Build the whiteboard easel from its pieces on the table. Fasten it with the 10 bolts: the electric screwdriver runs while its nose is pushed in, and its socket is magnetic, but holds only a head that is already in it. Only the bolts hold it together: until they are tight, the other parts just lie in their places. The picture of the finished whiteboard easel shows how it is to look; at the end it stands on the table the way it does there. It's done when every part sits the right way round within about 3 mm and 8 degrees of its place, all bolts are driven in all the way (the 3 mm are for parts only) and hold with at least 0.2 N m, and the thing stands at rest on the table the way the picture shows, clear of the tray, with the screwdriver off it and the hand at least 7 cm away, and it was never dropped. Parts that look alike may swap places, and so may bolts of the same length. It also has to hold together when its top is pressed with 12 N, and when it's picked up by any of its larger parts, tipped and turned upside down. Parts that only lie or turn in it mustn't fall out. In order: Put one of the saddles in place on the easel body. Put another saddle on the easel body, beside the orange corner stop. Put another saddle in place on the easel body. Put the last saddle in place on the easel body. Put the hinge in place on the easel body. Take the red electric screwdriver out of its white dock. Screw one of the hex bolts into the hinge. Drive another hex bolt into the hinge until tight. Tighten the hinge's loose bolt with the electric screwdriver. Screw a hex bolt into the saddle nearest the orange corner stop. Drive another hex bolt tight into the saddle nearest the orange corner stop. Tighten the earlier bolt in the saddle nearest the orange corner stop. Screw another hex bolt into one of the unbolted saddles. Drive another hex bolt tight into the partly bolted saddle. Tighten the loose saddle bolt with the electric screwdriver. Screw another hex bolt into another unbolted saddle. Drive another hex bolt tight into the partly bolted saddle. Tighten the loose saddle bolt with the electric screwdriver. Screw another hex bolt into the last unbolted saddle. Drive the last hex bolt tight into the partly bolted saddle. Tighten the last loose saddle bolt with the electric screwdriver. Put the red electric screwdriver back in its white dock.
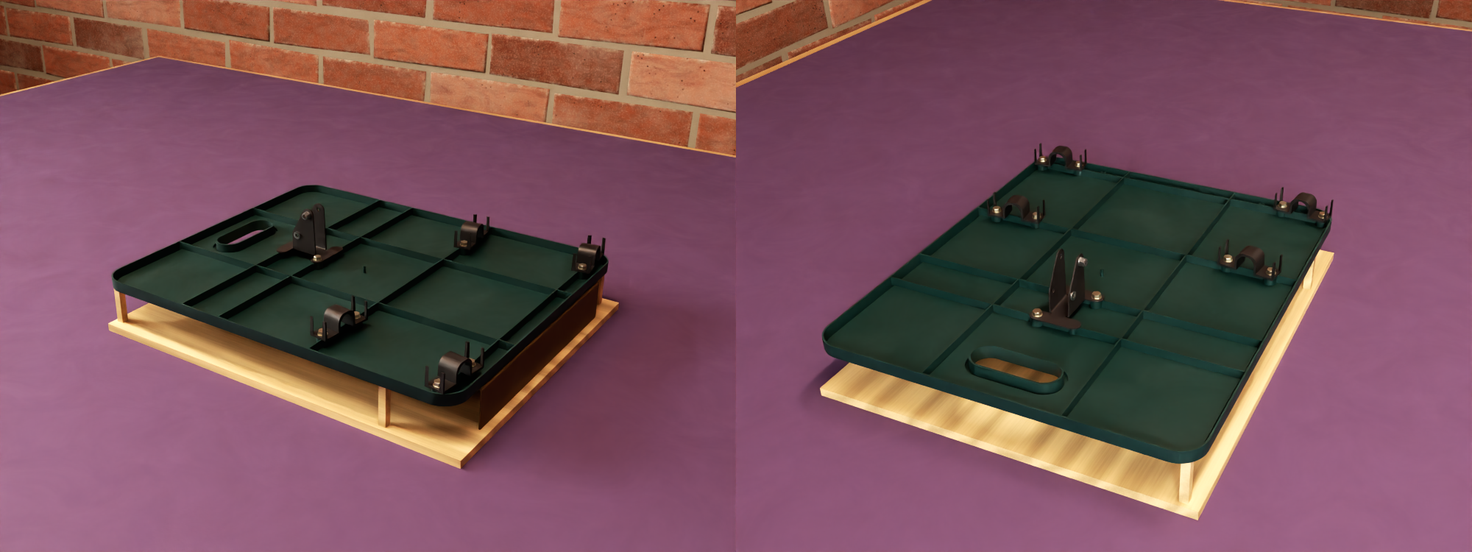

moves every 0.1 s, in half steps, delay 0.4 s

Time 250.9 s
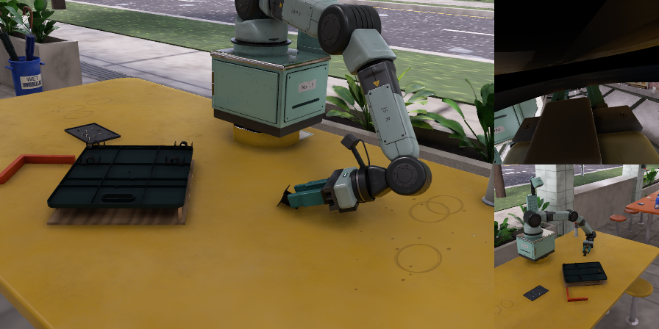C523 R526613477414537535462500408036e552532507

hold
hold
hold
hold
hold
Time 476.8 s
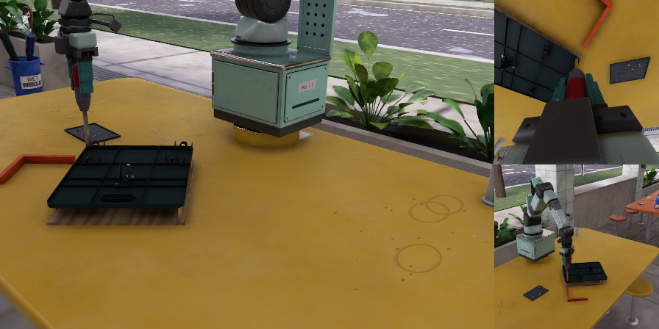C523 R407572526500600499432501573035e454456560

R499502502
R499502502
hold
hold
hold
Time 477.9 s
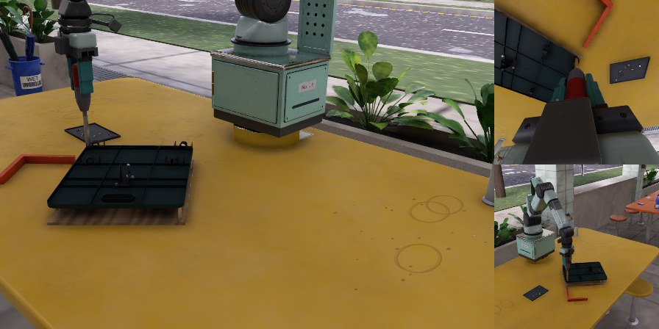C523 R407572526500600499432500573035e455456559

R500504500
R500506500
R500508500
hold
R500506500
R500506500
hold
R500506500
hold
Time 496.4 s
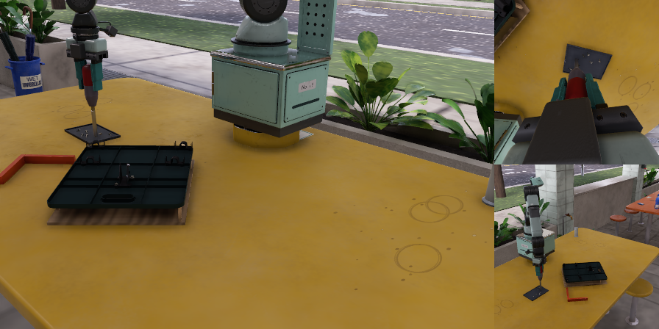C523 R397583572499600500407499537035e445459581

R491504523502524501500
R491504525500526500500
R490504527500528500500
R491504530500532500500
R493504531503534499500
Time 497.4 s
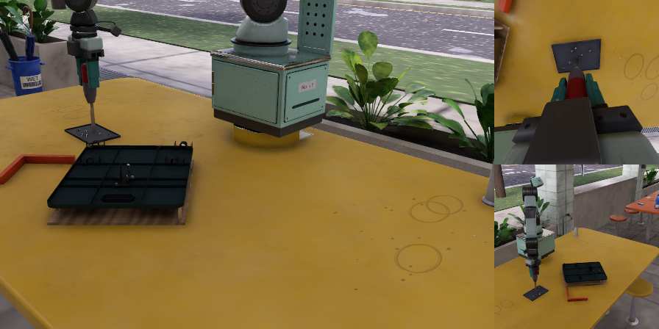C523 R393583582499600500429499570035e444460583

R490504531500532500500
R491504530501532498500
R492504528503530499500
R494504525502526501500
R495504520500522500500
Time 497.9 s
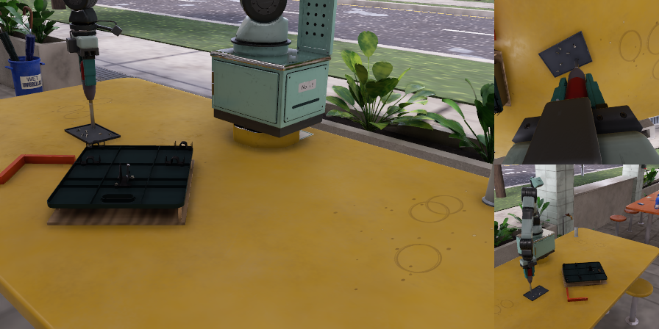C523 R390583590499600500455500589035e442462585

R495502520500518500500
R496502514503512499500
R499500506503506499500
R499494502
R497490498502496497500
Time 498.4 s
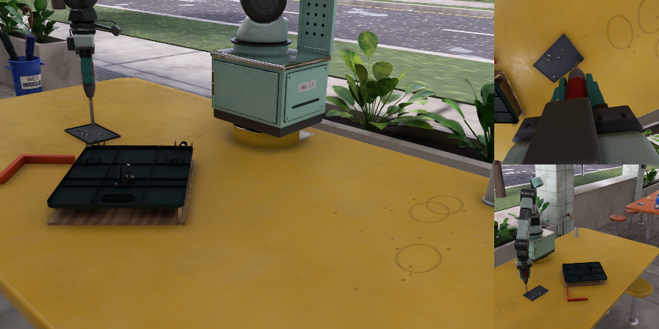C523 R388583596499600500477500597035e441463586

R490488489505486491500
R481492481508470484500
R474498474512458477500
R471502463518450471500
R475506456522446469500
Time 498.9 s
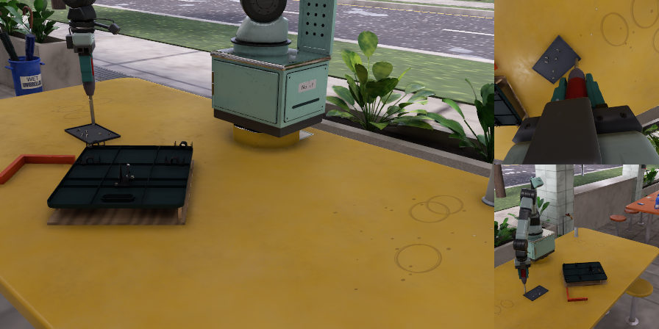C523 R387582597501600501478499598035e441464584

R480510452525444471500
R486516447528444470500
R491520445531446472500
R499524448535448474500
R506528445536448475500
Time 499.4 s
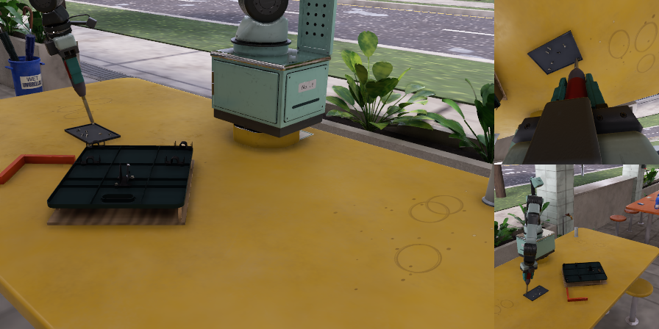C523 R381582588521595521439496579035e432478571

R514532447539450479500
R519534451539452482500
R522534457536458487500
R522528469529470492500
R520520479522478495500
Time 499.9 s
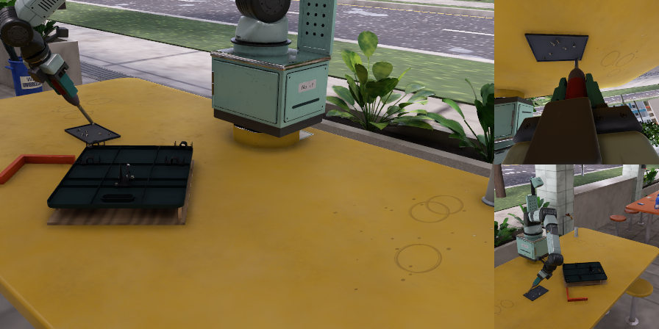C523 R380589574523576561408497539035e432497548

R514514485517484496500
R511512490511488497500
R506508494507492500500
R505506496506496499500
R505504496506498499500
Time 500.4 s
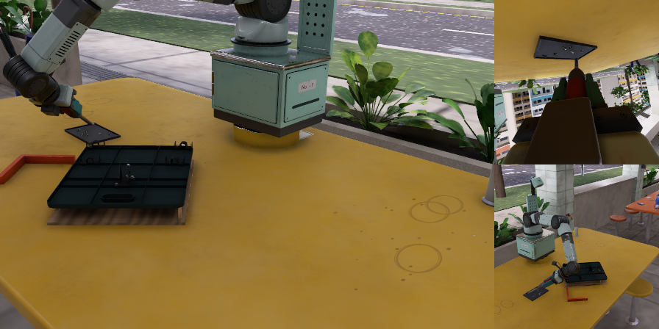C523 R386596565506554584400500507035e439509533

R502504497503498499500
R501502498502498501500
R500500500
R500500500
hold
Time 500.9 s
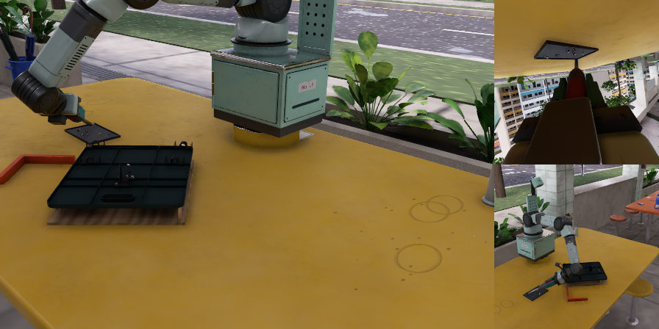C523 R387599563502549587400501502035e441512530

hold
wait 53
R500498504
R501498510
R502498513
R501502514
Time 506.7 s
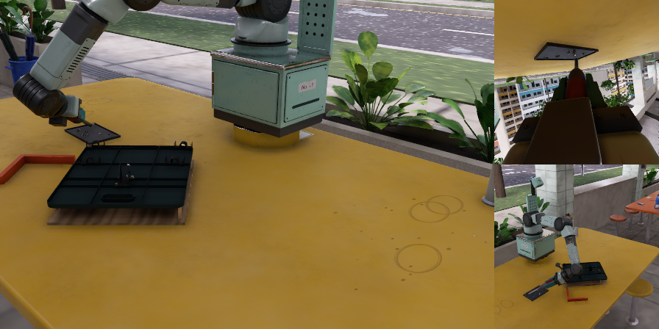C523 R387599563501549587400500501035e441512530

R501504514
R501506514
hold
R500500504
R501500503
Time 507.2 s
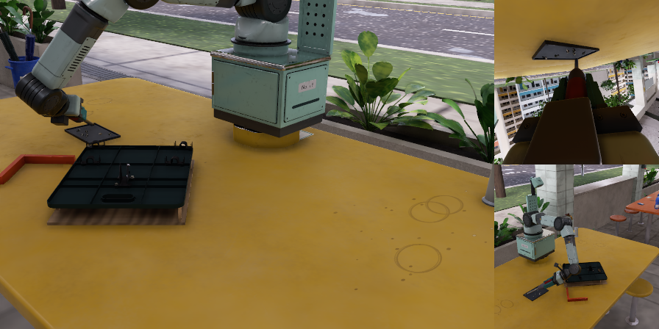C523 R388600567501549587400500501035e440511531

R501500506
R500500504
R498500503
R498500503
R499500502500498496500
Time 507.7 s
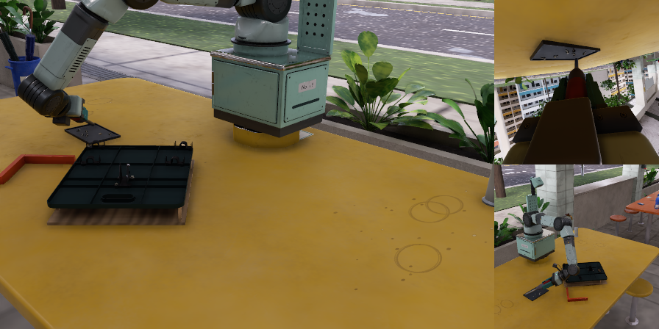C523 R388600568501548587400500501035e440511531

R500500500499490483500
R500498500498484473500
R500498500498482468500
R500500500498482468500
R500500500501482468500
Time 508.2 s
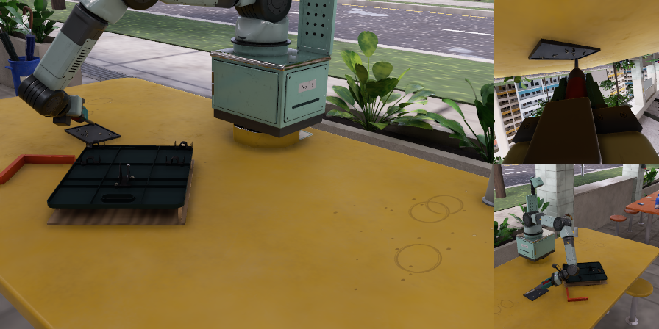C523 R387601569501548588400506498035e439511532

R500500500499482467500
R500498500498484468500
R500498500500488477500
R500500500502500501500
R500500500501512522500
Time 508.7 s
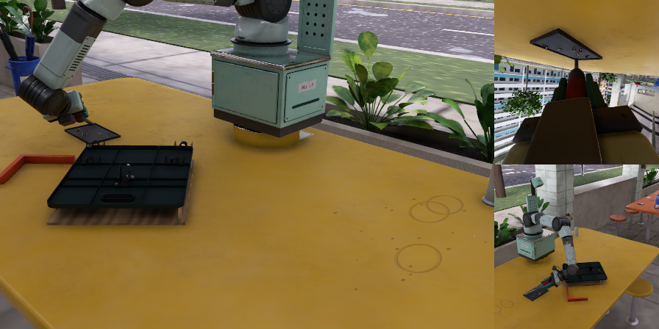C523 R388600569501549587408535482035e438510534

R500498500500518531500
R500498500501518533500
R500500500501518533500
R503500499501518533500
R501500498501518533500
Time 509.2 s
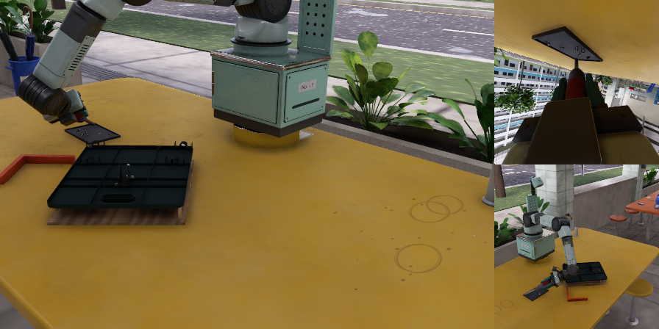C523 R387600569502549587406531484035e438510534

R500500500499518532500
R500500500500518531500
R500500500499518532500
R501500498499518532500
R500498500499518532500
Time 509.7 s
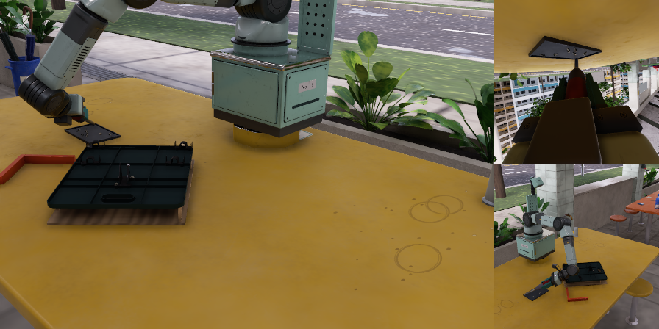C523 R388600569501548588400501501035e440511531

R501500498499518532500
R500500500499518532500
R500500500500516531500
R498500499501514524500
R499504497505502503500
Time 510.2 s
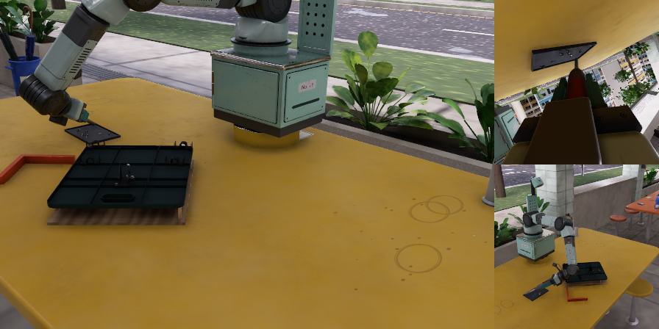C523 R388600569501549587406471518035e441512529

R499508497508490484500
R498508496509486475500
R498508496508486472500
R500508496508488472500
R499508497508488472500
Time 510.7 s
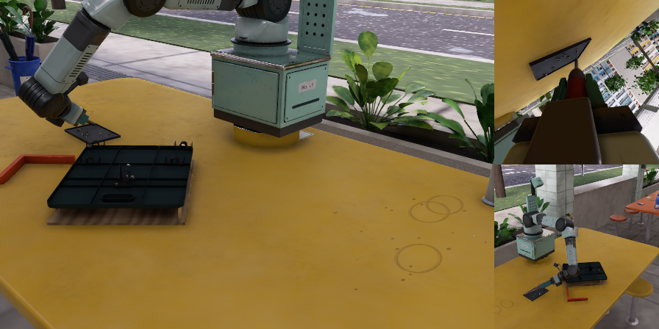C523 R388601569501545589410461521035e442516528

R500504500505488473500
R501500498500488477500
R500496496499494486500
R500496493
R499494490500500500500
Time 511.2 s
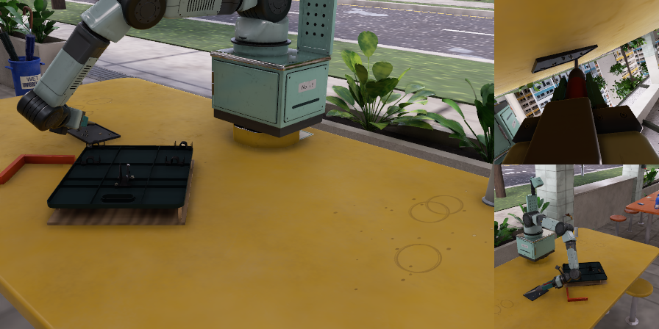C523 R387604568501539592402484508035e441522529

R499494486
R499492483497500501500
R501490484
R499490483496500500500
R499492483
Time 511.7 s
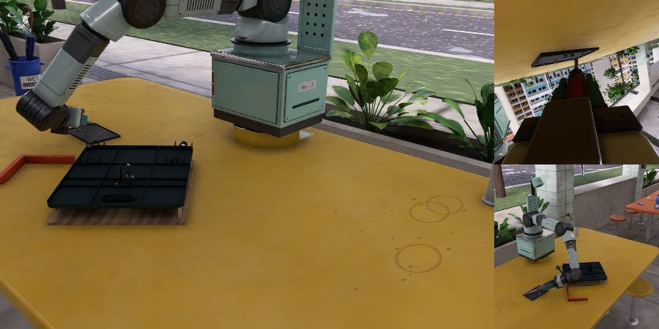C523 R387603566501540592401491505035e441521529

R500496488
R501498491500500500500
hold
hold
hold
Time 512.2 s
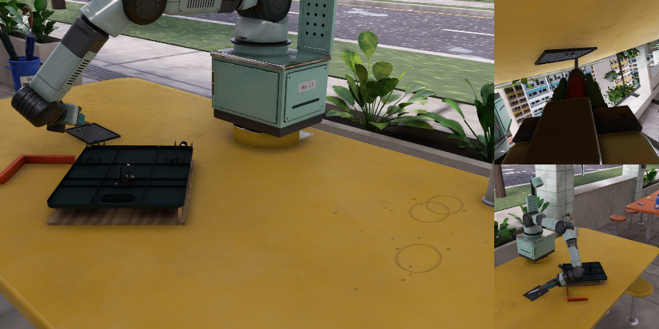C523 R387601561501542591401491506035e442519528

hold
hold
hold
hold
hold
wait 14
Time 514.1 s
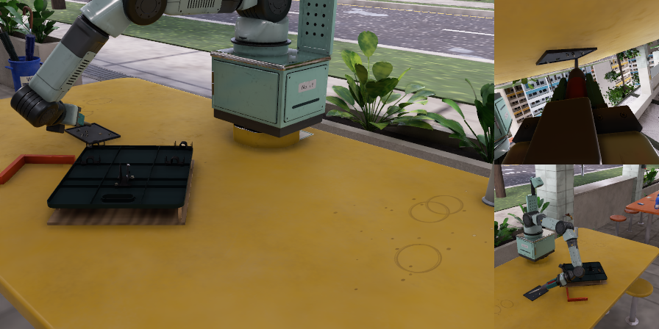C523 R387601561501543590401491506035e442519528

hold
hold
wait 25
R501494498
R501486494
R504470486498500503500
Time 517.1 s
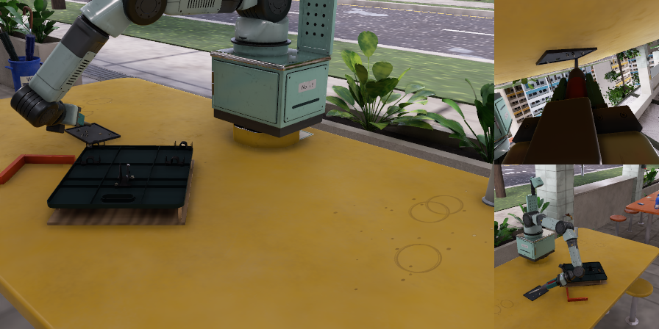C523 R387601561501543590401491506035e442519528

R511456479495500504500
R519432474486500510500
R527412472476498520500
R537402467466500524500
R545410465462502524500
R546424463458504523500
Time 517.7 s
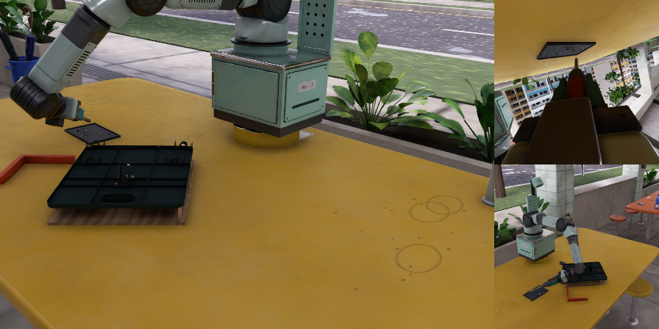C523 R389594558500546589401489506035e445507526

R545438462457506520500
R541448464456508515500
R538456465455510512500
R533466469454512507500
R528474470456514503500
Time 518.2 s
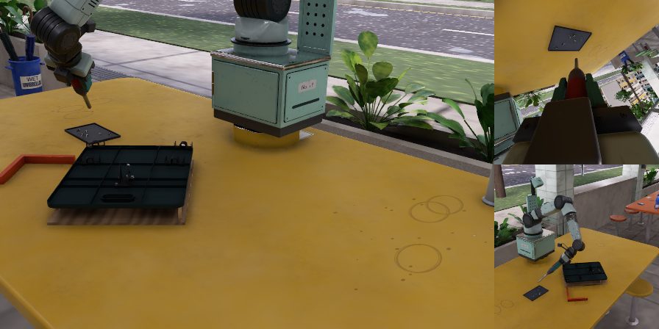C523 R400571549488572569406470514035e462469532

R523480470453516499500
R521486470454516495500
R516492470459516491500
R513498471463516487500
R512504470472512488500
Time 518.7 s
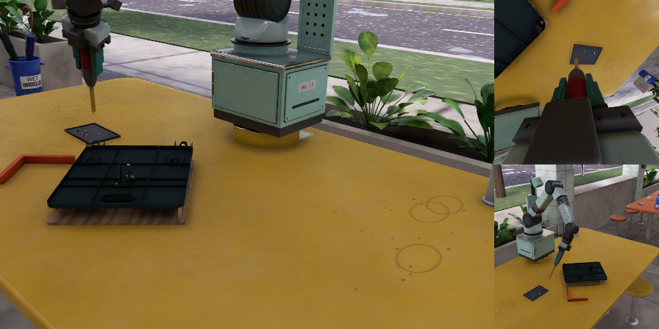C523 R409562540487593534411474537035e470451549

R511510467482508491500
R510514469491504495500
R510514476
R507512485498500499500
R501512494
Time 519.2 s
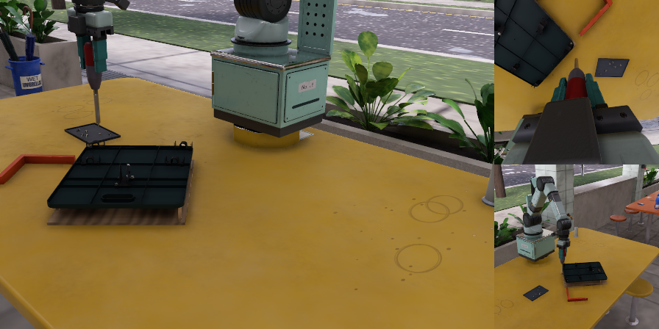C523 R413562531498600503416497554035e467448559

R500510500
R500506500
R502504501
hold
R500500500
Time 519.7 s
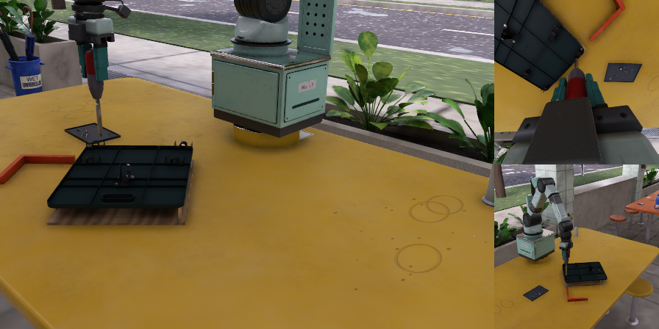C523 R415566527500600500416500555035e465450557

hold
hold
hold
hold
hold
hold
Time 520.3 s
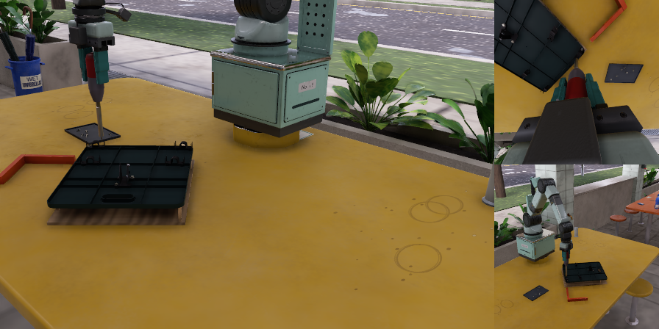C523 R415567527500600500416500555035e465450556

hold
hold
hold
hold
hold
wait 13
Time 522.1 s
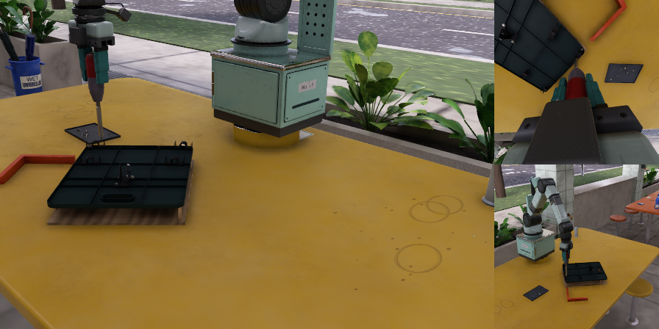C523 R415567527500600500416500555035e465450556

hold
hold
hold
hold
hold
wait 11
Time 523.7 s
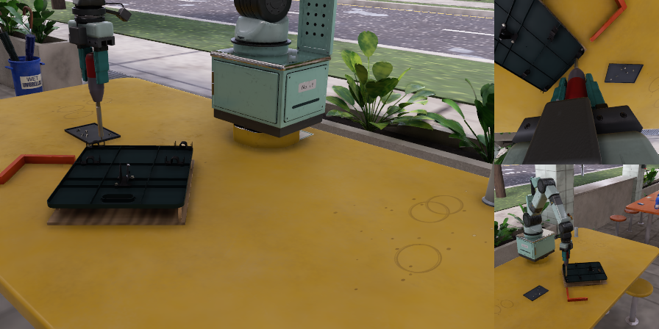C523 R415567527500600500416500555035e465450556

hold
hold
hold
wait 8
R500500500
R500506500
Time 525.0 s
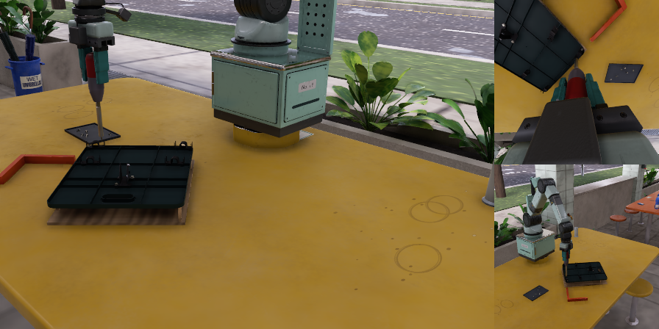C523 R415567527500600500416500555035e465450556

R499512502
R499514502
R500510500
R500506500
R500504500
hold
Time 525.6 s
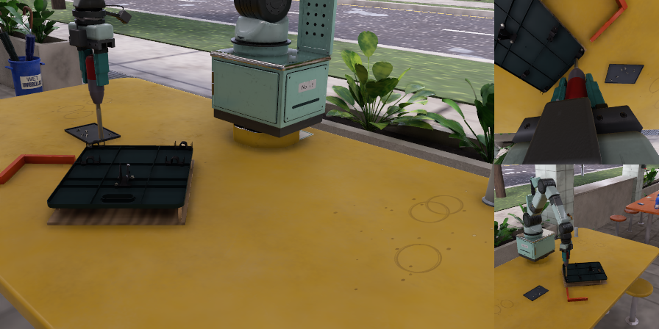C523 R415569527500600500416500555035e464451556

hold
hold
hold
hold
hold
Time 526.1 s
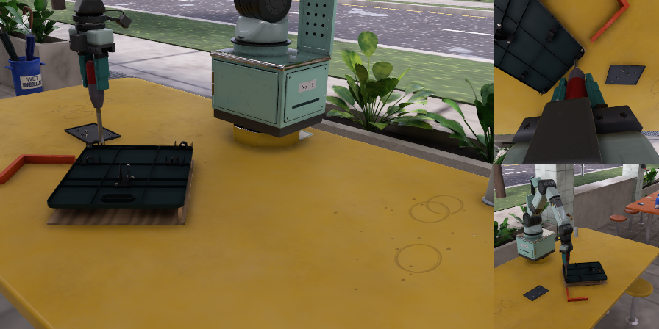C523 R415570527500600500416500555035e463452555

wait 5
R503498499
hold
R500500500
R500502500
R500502500
R500502500
R500502500
hold
hold
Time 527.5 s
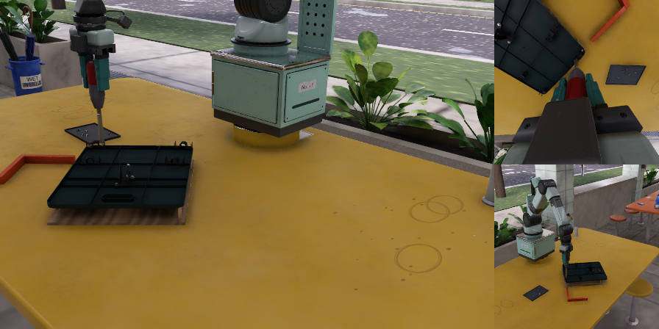C523 R415571527500600500416500555035e463452555

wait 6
R500504500
hold
R500502500
R500498500
R500496500
hold
R502498501
hold
R500500500
R498502499
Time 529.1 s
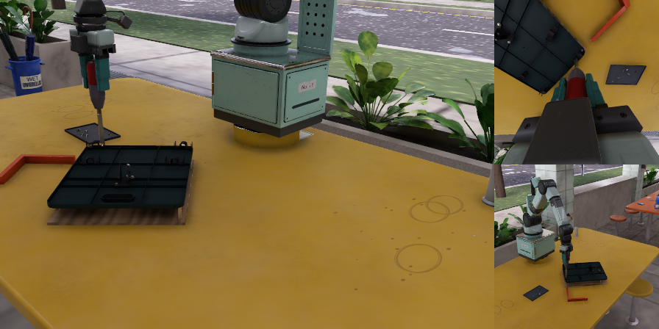C523 R415571527500600500416500555035e463452555

hold
R500500500
hold
hold
hold
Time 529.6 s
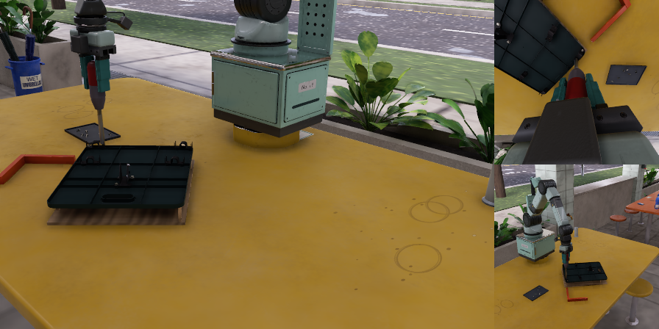C523 R415572527500600500416500555035e463452555

Re495500509
hold
hold
hold
hold
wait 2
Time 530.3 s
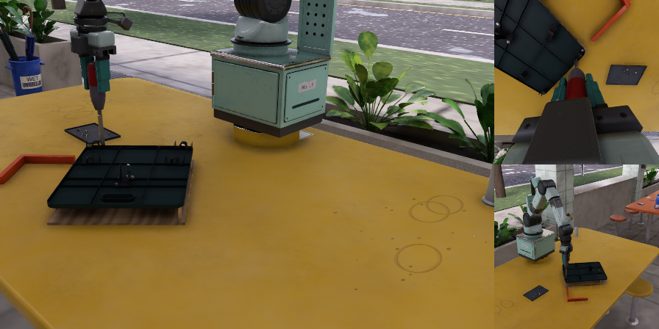C523 R415572527500600500416500555035e462452556

R499498497
hold
R501500498
R500502500
hold
R502500501
R503500502
R501500503
R496500502
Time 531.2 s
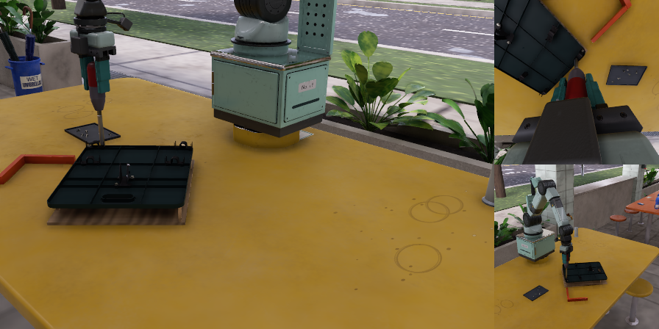C523 R415572527500600500416500555035e462453556

R496500500
R498500496
R500500496
R504500498
hold
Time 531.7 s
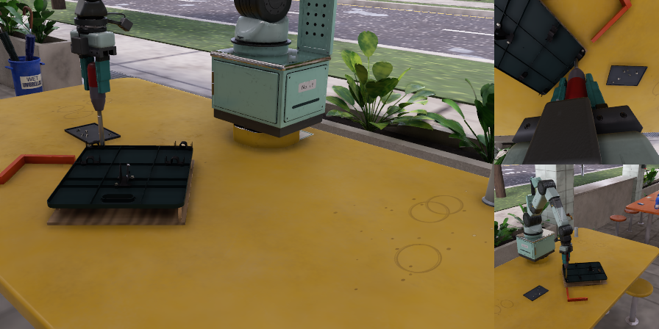C523 R415572527500600499416501555035e461453556

R499500502
R499500502
hold
hold
hold
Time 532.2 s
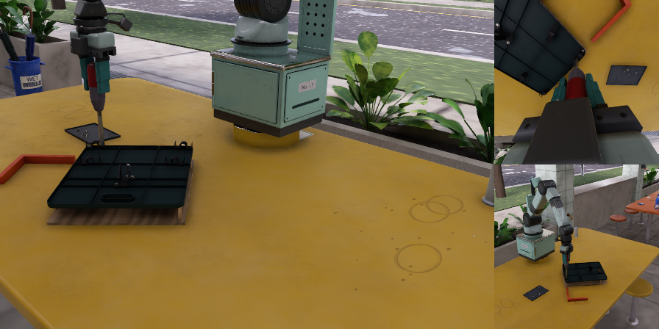C523 R415572527499600500416499555035e462453555

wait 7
R500502500
R500504500
R500506500
R500508500
hold
R500506500
hold
R500506500
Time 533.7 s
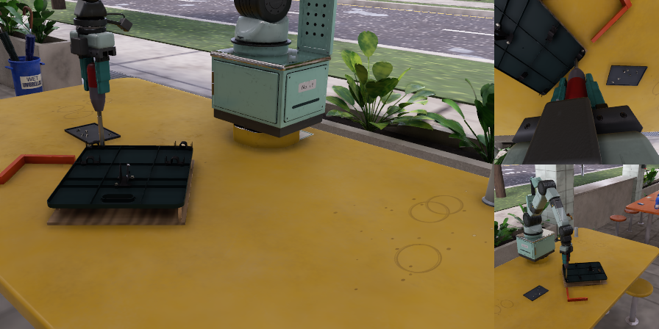C523 R415572527500600500416500555035e461453556

hold
R500506500
hold
R500506500
hold
